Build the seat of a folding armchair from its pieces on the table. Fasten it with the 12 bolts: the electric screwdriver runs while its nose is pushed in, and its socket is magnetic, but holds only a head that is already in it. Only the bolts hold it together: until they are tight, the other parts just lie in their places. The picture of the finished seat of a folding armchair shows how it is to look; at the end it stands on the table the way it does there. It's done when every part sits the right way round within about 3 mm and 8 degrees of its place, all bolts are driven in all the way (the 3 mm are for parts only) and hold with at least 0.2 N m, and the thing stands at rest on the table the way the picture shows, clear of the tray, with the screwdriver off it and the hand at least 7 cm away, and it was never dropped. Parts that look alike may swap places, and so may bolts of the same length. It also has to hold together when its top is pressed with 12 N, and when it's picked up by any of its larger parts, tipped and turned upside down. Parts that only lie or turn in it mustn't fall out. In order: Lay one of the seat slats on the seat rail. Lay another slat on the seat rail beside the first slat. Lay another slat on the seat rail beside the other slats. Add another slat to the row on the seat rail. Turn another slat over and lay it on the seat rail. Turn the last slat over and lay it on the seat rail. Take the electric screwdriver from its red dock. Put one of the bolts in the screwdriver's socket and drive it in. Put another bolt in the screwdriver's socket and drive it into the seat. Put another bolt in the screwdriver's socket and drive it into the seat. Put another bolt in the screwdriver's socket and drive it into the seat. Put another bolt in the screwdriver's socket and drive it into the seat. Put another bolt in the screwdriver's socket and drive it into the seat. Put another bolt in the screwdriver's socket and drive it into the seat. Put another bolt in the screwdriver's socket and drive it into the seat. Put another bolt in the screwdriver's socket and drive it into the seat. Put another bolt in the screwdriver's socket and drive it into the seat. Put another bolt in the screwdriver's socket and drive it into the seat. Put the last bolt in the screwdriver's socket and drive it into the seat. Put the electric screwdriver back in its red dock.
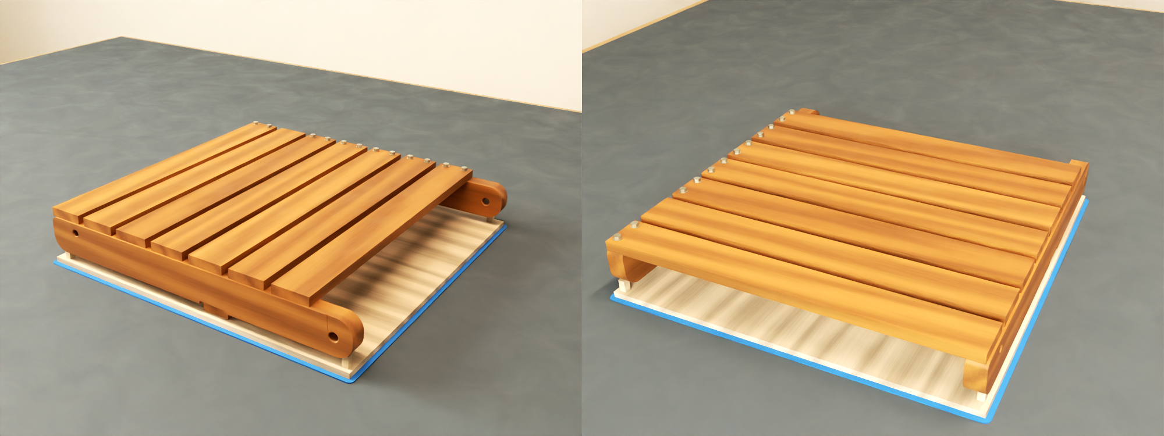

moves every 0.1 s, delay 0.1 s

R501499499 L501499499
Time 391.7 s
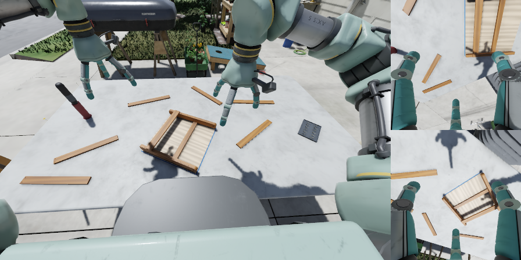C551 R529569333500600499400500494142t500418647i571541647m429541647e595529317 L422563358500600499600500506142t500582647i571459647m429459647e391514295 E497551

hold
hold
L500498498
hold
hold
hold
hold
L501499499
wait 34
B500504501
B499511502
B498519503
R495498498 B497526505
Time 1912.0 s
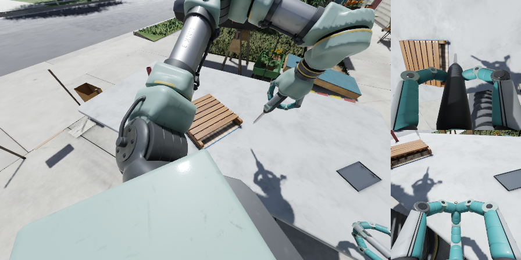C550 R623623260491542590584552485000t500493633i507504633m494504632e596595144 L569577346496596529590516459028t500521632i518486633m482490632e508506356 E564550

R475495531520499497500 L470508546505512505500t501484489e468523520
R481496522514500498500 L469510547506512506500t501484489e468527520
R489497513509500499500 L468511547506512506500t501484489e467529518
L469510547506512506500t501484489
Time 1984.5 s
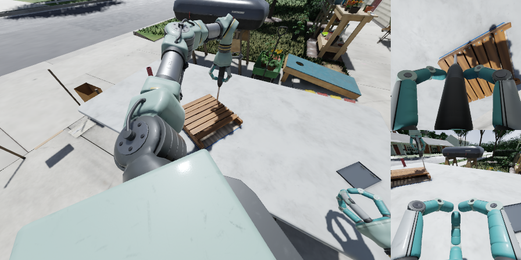C550 R630620282490514599586550502010t500487632i511507633m489507632e594611166 L534595424502600501560500420033t500524633i521485633m480489632e485535371 E564550

hold
hold
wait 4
Lt500496499i498504499m503501500
L500498499t500494499i496505499m504502500
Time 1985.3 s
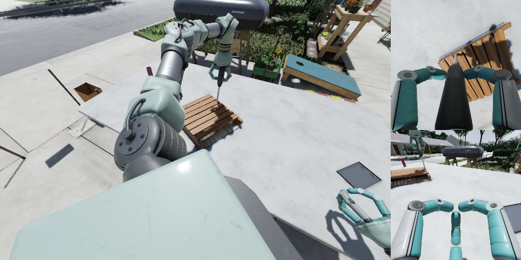C550 R630620282490514599586550502010t500487632i511507633m489507632e594611166 L534595424502600501559500420033t500524633i521485633m480489632e485535371 E564550

Lt500499499i500502499m501500500
Lt500494496i492506495m508504495
Lt500487492i483511488m516509488
Lt500482489i477514482m521513482
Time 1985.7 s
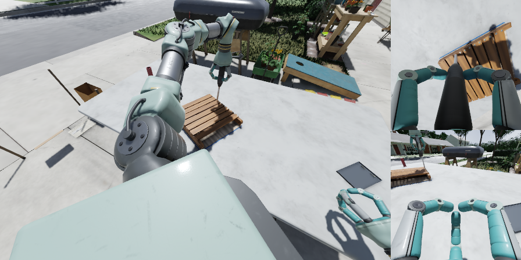C550 R630620281490514599586550502010t500487632i511507633m489507632e594611166 L534595424501600501559500420029t500522632i521487633m483490632e486535371 E564550

Lt500483489m520512483
L499498498
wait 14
Lm520513483
hold
hold
hold
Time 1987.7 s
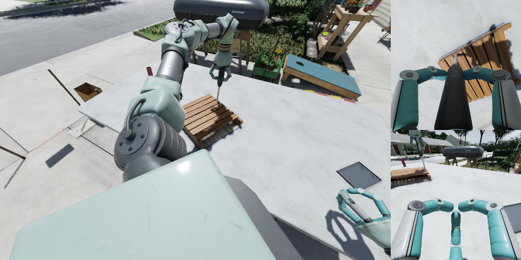C550 R630620281490514599586550502010t500487632i511507633m489507632e594611166 L534595424502600501559500420028t500522632i520486632m483490632e485535371 E564550

Li478513483
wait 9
Lt500488493i484510489m515510489
Lt500496498i495503497m505503497
Lt500501500i501500500m499500500
L499497498
L499496498
L499496498499500501500m501500500
Li499501500
L500497497498500502500i498501499
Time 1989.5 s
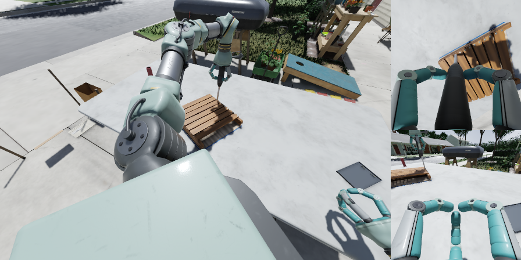C550 R630620281490514599586550502010t500487632i511507633m489507632e594611166 L534595424501600500559500420032t500524633i521486633m481489632e486535371 E564550

L499497497498500502500
L499497497498500503500t500498499m502501499
Li498501499
hold
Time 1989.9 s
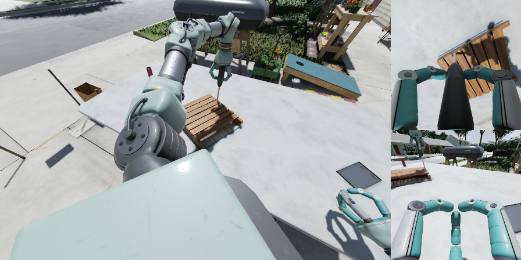C550 R630620281490514599586550502010t500487632i511507633m489507632e594611166 L534594423498600498560499420031t500523633i521486633m481489633e489534370 E564550

Li497501499m502501498
hold
Lt500498499
Li497502499
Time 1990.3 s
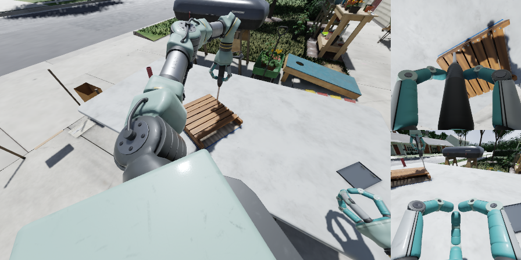C550 R630620281490514599586550502010t500487632i511507633m489507632e594611166 L534594423497600497559499420031t500523633i521485633m482489632e490534370 E564550

hold
hold
Lt500498498m503502498
Li497502498
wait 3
Lt500497499
hold
Lm504502498
Li497503498
hold
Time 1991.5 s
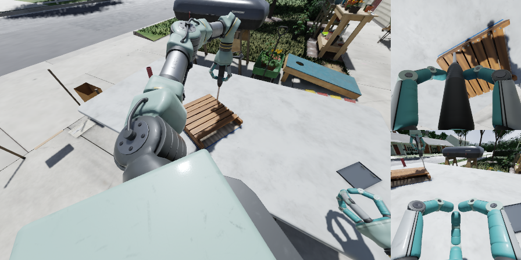C550 R630620281490514599586550502010t500487632i511507633m489507632e594611166 L534595423498600497560499420030t500523632i520486633m481490632e490534370 E564550

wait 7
Lt500497498
hold
hold
L499498498
L499501498
L499504498
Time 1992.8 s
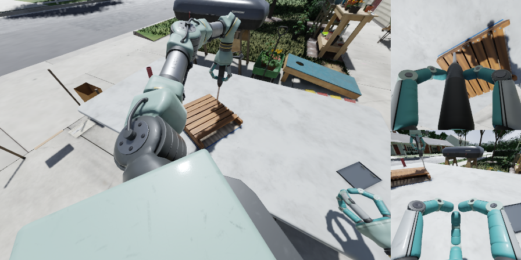C550 R630620281490514599586550502010t500487632i511507633m489507632e594611166 L534595423498600497560499420030t500523632i521486633m482490632e490534370 E564550

L499506498m504501498
L498508498
L498509498
L498510499i496502499
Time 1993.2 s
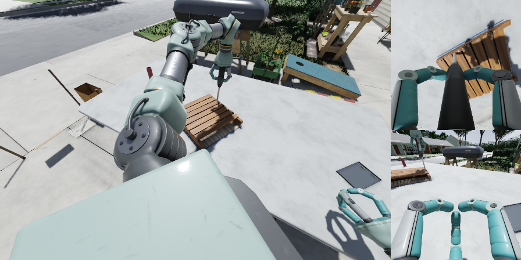C550 R630620282490514599586550502010t500487632i511507633m489507632e594611167 L534596424498600498559499420029t500522632i520486632m482490631e490535371 E564550

L498512499499500501500t500498500
L498514500
L497516500
L497517500t500498501i497503500m503502500
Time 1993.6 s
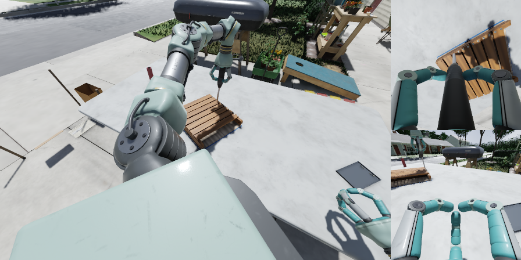C550 R630620282490513599586550502010t500487632i511507633m489507632e594611168 L535597424498600498559500420029t500522631i520485631m482489631e491536372 E564550

L496518500
L496518501t500496499i495507498m506504498
L496519501t500490494i487511491m513508492
Lt500484490i480515485m520512485
